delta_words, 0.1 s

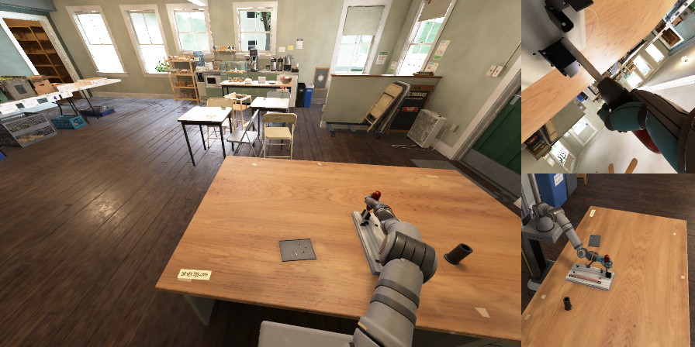R 564 591 610, 73 8 68, -68 9 72, 0, tips 30 55 86, 16 30 60, 5 28 59. Base. Camera 732, 0 59 80, 100 0 0

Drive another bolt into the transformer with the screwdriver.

R down 4 tipaway 0t498508495i502507483m500510486 B500500500
